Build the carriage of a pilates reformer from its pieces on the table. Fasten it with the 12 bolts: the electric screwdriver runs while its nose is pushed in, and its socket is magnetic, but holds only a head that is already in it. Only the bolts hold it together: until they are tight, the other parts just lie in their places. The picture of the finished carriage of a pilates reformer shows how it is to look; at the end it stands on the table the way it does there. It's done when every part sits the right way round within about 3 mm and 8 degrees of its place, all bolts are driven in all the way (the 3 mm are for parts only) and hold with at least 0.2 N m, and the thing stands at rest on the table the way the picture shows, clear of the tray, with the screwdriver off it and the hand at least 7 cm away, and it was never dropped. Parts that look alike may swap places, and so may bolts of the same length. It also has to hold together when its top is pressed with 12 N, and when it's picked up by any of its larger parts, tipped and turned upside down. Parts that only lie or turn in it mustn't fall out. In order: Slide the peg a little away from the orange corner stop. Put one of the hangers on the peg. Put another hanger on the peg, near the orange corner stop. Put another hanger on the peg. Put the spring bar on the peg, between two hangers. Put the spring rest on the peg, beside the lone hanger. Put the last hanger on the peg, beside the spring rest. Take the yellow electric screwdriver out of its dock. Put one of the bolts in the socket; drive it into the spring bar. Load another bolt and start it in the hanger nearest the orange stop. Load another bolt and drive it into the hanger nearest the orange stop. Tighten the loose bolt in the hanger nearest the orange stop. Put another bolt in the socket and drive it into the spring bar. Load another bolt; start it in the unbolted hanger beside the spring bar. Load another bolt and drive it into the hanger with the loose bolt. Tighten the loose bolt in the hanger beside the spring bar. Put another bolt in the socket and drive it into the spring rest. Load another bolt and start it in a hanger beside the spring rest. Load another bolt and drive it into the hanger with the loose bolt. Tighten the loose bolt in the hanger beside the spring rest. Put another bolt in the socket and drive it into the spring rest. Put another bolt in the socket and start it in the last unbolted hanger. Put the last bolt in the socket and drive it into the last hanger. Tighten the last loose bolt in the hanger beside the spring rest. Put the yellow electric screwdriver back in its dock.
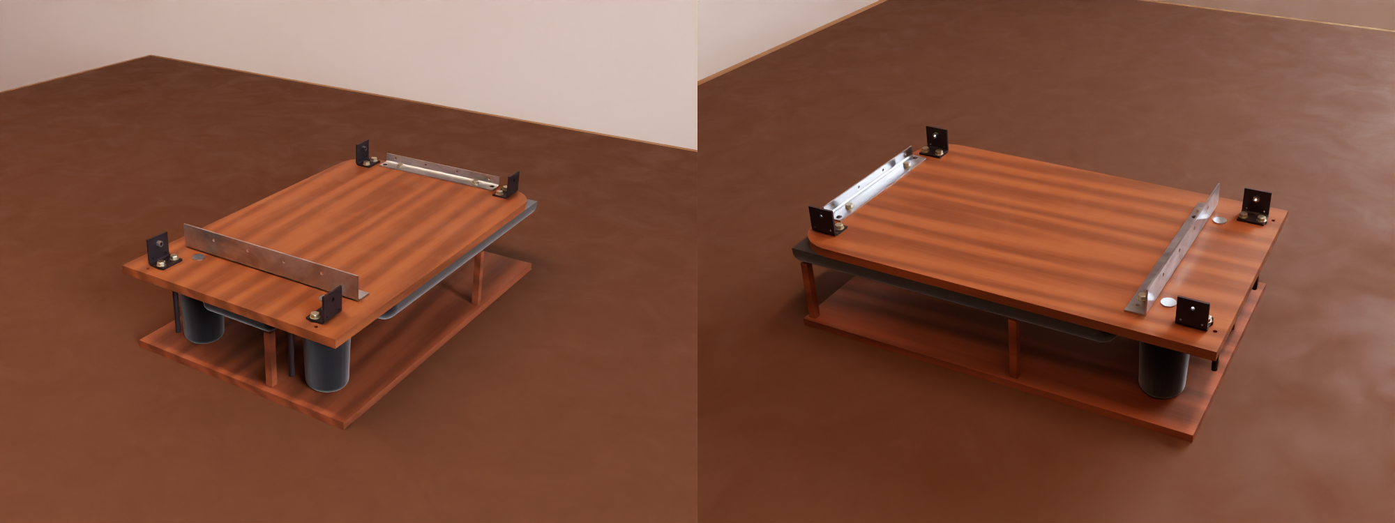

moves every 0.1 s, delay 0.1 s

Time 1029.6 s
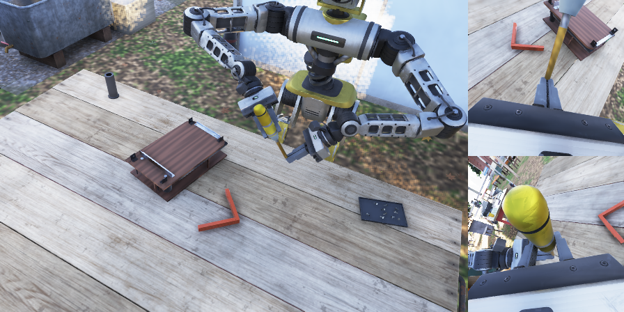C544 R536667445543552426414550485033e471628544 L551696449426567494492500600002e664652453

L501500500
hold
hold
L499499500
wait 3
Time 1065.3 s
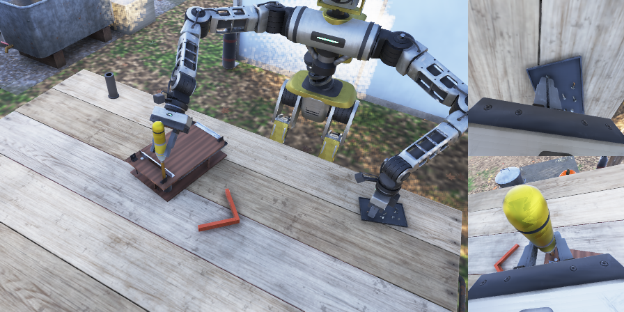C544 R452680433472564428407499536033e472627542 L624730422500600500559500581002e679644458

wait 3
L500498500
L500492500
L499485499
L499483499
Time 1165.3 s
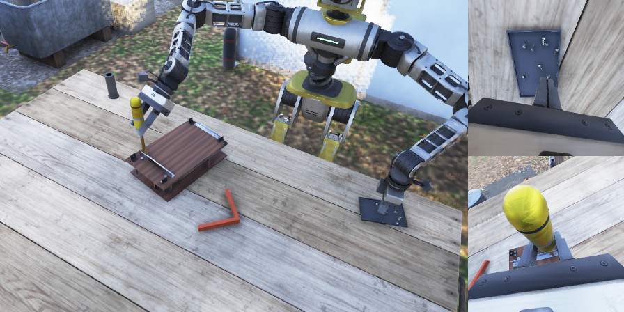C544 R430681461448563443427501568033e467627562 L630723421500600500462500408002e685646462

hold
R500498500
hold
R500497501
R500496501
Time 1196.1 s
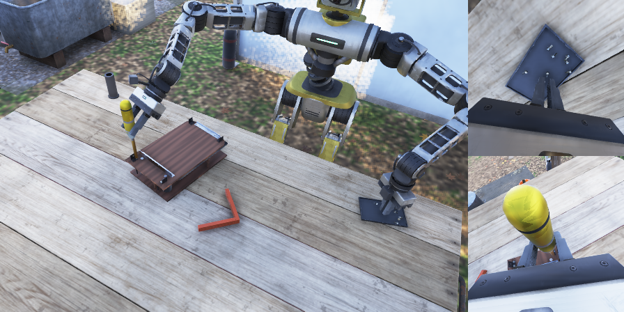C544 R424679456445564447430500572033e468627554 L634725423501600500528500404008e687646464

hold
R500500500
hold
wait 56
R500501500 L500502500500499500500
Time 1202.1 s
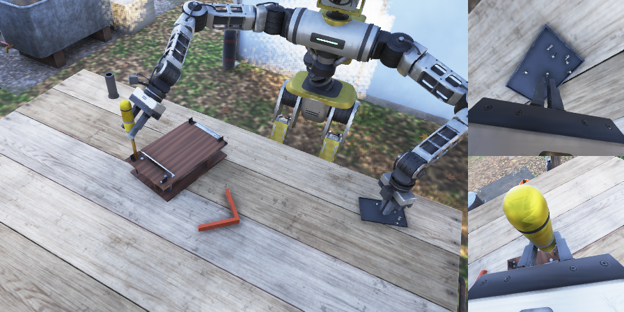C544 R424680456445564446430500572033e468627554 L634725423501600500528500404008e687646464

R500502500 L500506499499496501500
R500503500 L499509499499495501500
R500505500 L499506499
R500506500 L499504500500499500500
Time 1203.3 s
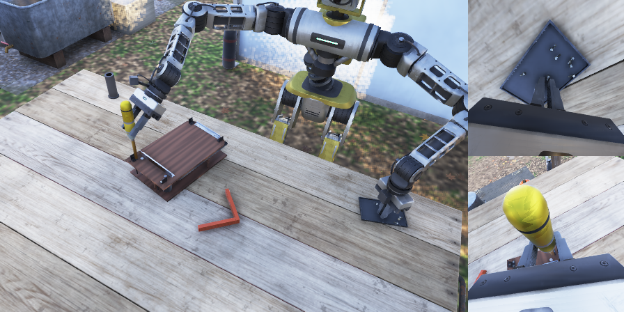C544 R424680456445564446430500572033e468627554 L633730423500600499534499406008e686648464

R500502500
R499500500 L499502500500500500503
R499500501 L499502500500500500503
R499500501 L499502500500500500503
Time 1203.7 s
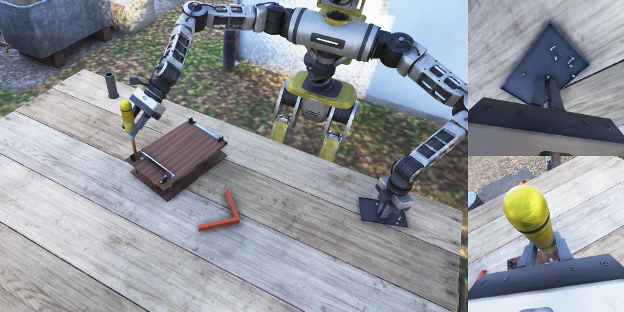C544 R424680456445564446430500572033e468627554 L633730422500600499534499406010e686648464

R500500500 L499502500500500500496
L499502501501500500489
hold
hold
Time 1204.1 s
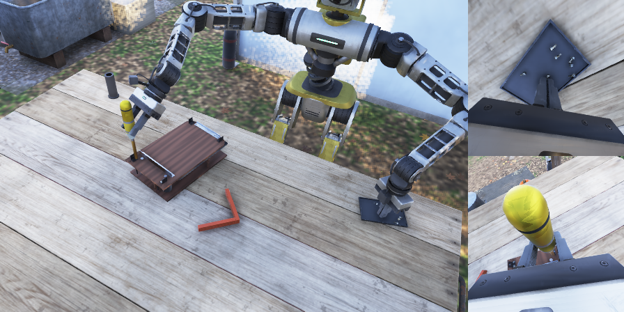C544 R424680456445564446430500572033e468627554 L633730423500600500534500406002e686648464

hold
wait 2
L500499499
L501492499
L501485499
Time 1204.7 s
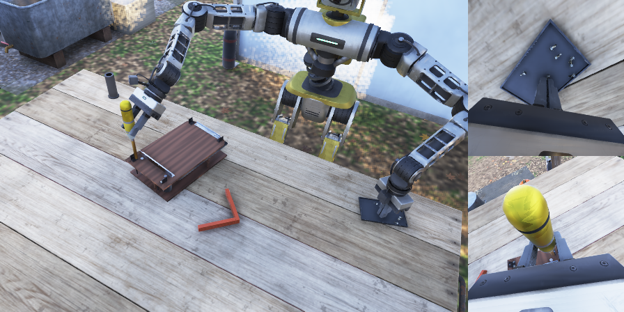C544 R424680456445564446430500572033e468627554 L633729422500600500534500406002e686648464

L500483500
L500486500
L500492500
hold
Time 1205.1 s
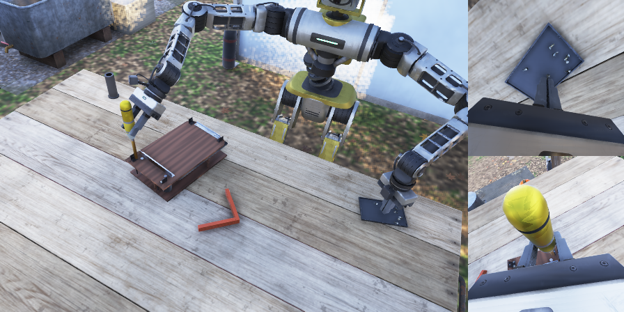C544 R424680456445564446430500572033e468627554 L633723422500600500534500406002e688646464

hold
hold
hold
hold
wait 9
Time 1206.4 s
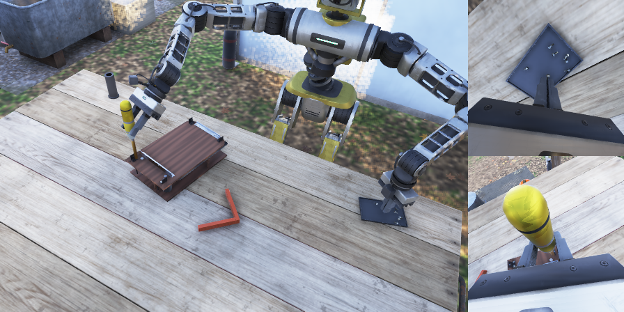C544 R424680456445564446430500572033e468627554 L633722422500600500534500406002e688646464

hold
hold
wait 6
R500500500500499500500
R501499500500496500500
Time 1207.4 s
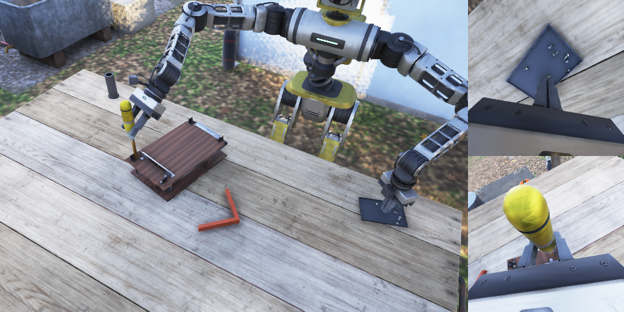C544 R424680456445564446430500571033e468627554 L633722422500600500534500406002e688646464

R501499500500495500500
R500498500
hold
R500497500
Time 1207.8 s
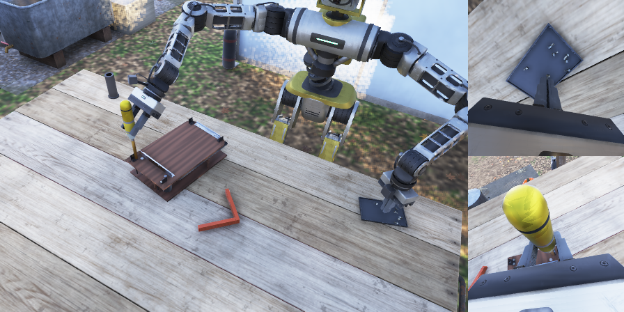C544 R424680456448564443427500568033e468627555 L633722422500600500534500406002e688646464

hold
R500496501
hold
R500495500
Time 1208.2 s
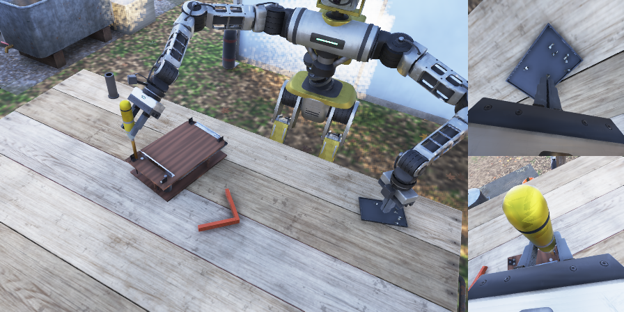C544 R424679456448564443427500568033e468627556 L633722422500600500534500406002e688646464

hold
hold
hold
hold
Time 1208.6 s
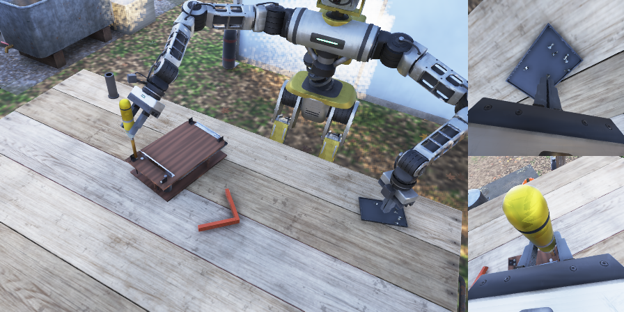C544 R424679456448564444427500568033e468627555 L633722422500600500534500406002e688646464

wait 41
R500496500 L497499501499503501500
R500489499e501493499 L492498503499510503500
R500484499 L486496506499519505500e500498500
R501482500 L479494509498527507500
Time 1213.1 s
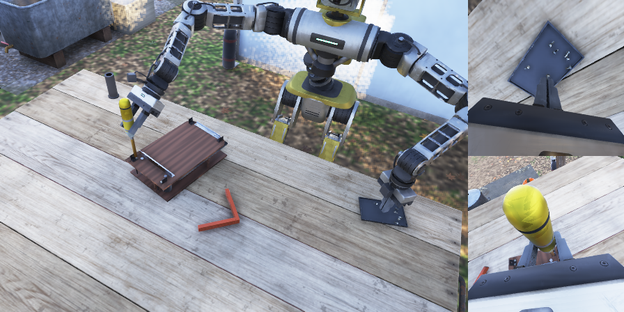C544 R424676456448564444427500568033e468624555 L631722423497600499523500403002e688646464

R506484501500499499500 L474494510497532508500
R516489500500497498500 L472494510496534508500
R528489496499493497500 L471492509495534508500
R540487493498490494500 L472492510494534508500
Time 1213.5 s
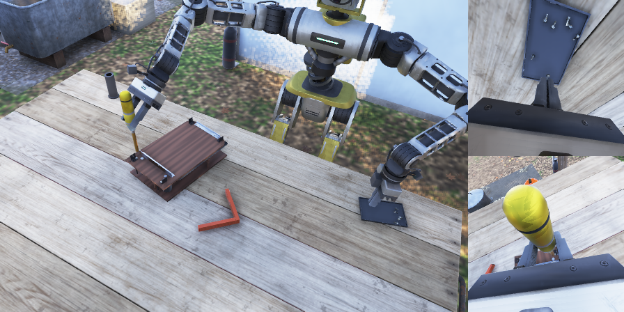C544 R428670455451565442424502565033e468622558 L620719427485599498476495403002e687646464

R547484492498489493500 L471493511493534508500
R550483492498488493500 L471493511492533508500
R552485492498488493500 L471493511491533508500
R552487494498488493500 L472493510489533508500e495499496
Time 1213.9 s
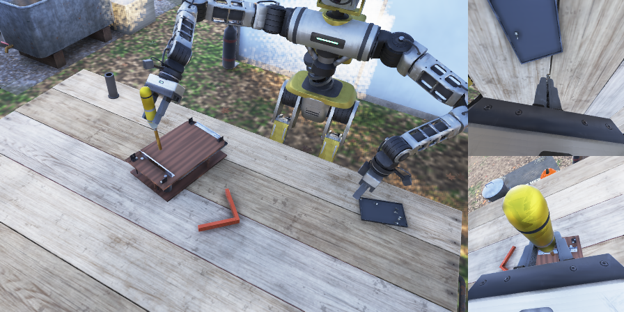C544 R449664452469567433415512551033e468621561 L607716431473596498433479429002e685647462

R552488495497488493500 L473493510488532508500
R553487496497488493500 L474491509487532508500
R553489496497487493500e501496500 L473491509487532508500
R553491494497487493500 L472491509486531508500
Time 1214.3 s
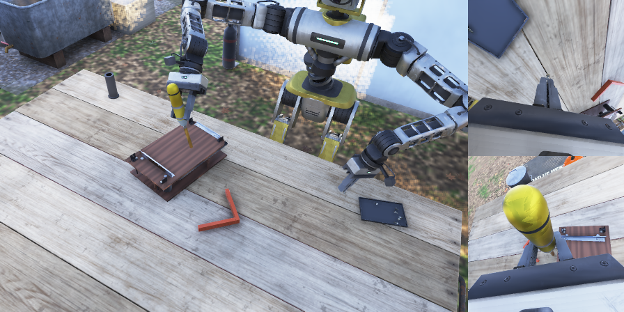C544 R472659450489567427409523535033e468620562 L595712435460592497412461474002e682647461

R553494494497487492500 L471490509484531508500
R553498495497488492500 L472490509483530507500
R552501496496488493500e501501491 L473491510482529507500e491500494
R552502494496487493500 L473492510482529508500
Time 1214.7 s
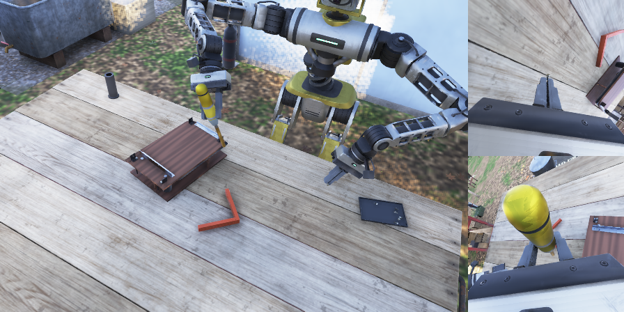C544 R495657448510564424407534516033e468620558 L582708439449586496416452526002e678649458

R552502494496487493500 L473492509481529508500
R554504495496488493500e503503483 L474494510480528507500
R553506496496488493500 L474494510478527507500
R550506497496488493500 L474493509477526507500
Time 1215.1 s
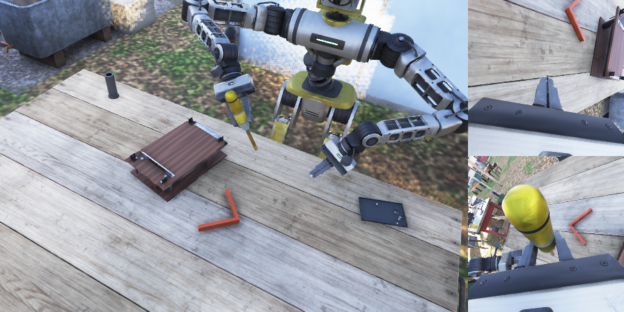C544 R519659446531557424410544496033e470622551 L570705443439579496443459571002e674651456

R541509498497491494500 L474492509477526507500
R527512499 L473490510477525507500e485499494
R515513500499499500500 L475490509478522506500
R508511501 L481492506482517505500
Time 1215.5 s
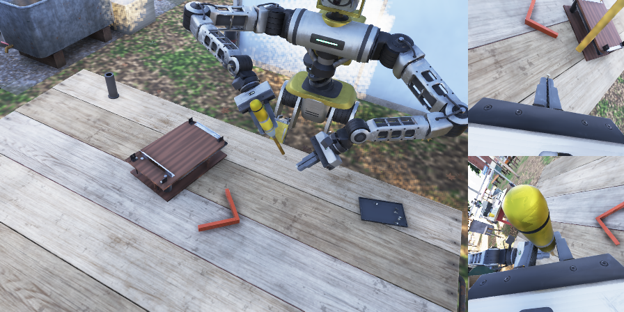C544 R533663445543552426414550485033e471625545 L559702447430572495475482595002e669651454

R505508501 L488496504489511504500
R503504500 L494497502
R502502500 L498497501499501500500
hold
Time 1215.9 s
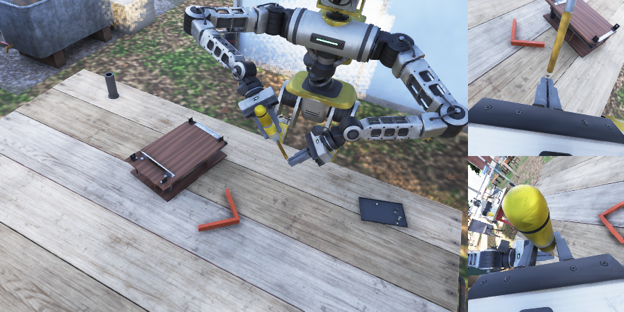C544 R536667445543552426414549485033e471627543 L553699449426567495493499600002e666651453

hold
hold
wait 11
L500499500
L499498499
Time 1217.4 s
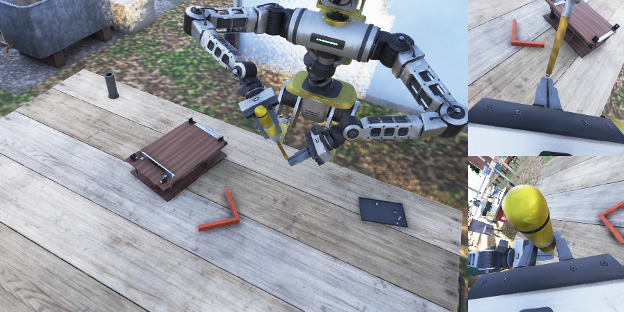C544 R536667445543552426414549485033e471627543 L553699449426567495493500600002e665651453

L498497499
L498497500
L499498501
L499497501
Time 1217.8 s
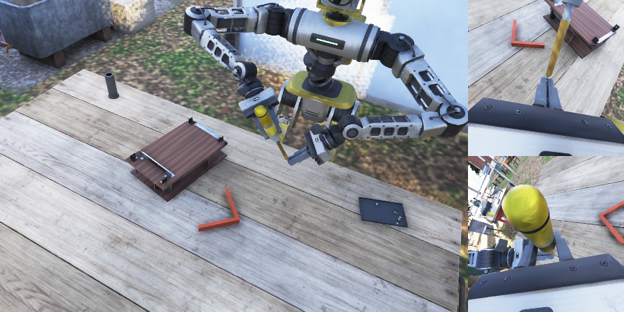C544 R536667445543552426414549485033e471627544 L553698449426567495493500600002e665651452

L499497501
L498496500
L497495500
L495493501
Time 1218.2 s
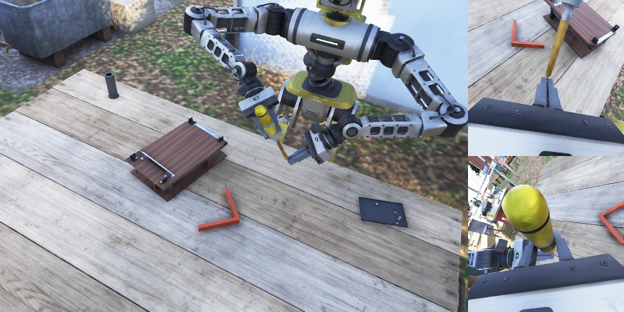C544 R536667445543552426414549485033e471627544 L552698449427568495493500600002e665650452

L495491501
L494491500
R502503500500500499500 L494491500
R502504500 L495493500
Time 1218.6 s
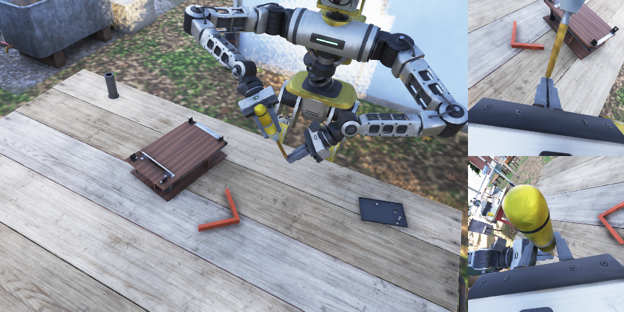C544 R536666445542552426414549485033e471627544 L551696449427568495493499600002e663650452

L495494501
hold
L497496501
L499498501
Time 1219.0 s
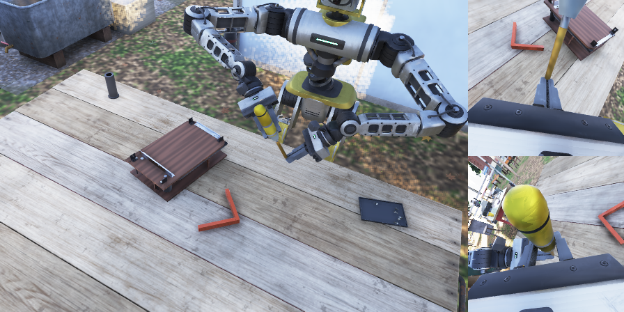C544 R536667445543552426414549485033e471627544 L551696449427568495493499600002e663650452

L501500501
L501501500
R502502500 L501501500
hold
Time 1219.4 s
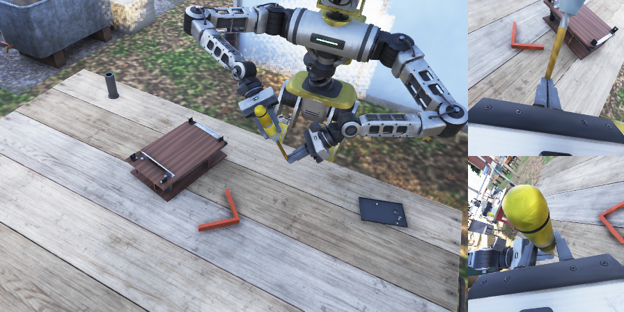C544 R536667445543552426414549485033e471627544 L552697449426568495493500600001e664650452

hold
hold
hold
hold
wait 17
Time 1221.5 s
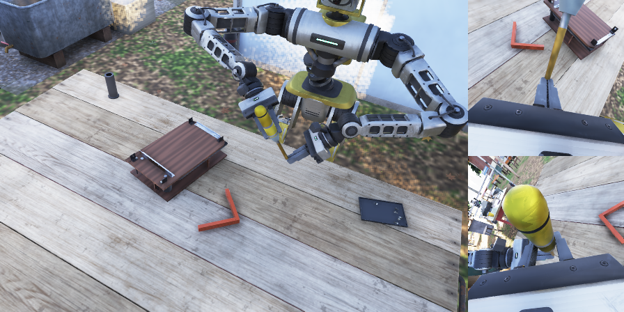C544 R536667445543552426414549485033e471627544 L552697449426567495493500600001e664650452

hold
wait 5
L500499500500500501514
L499500500500500501508
L500501500
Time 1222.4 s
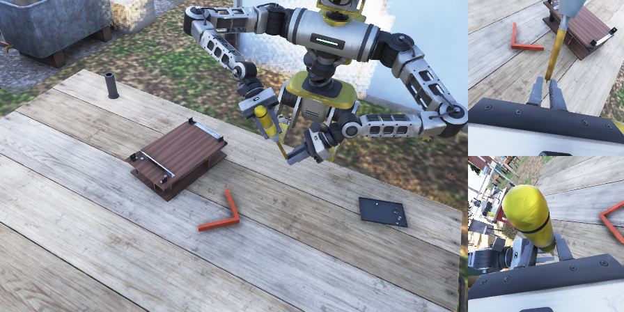C544 R536668445543552426414550485033e471627544 L551696449426567495493500600010e664650452

hold
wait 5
L502500501500500499497
L505497501500500499507
L507495501
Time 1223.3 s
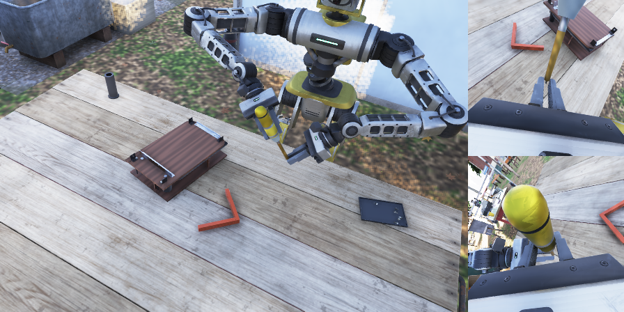C544 R537667445543552426415550485033e471627543 L552696449426567495493500600010e665650452

R499500500 L507494501
R491500500500502502500 L511496499503497499500
R482500502502504503500 L517500497509491497500
R468499502503508504500e496492513 L525505495515484493500e514493505
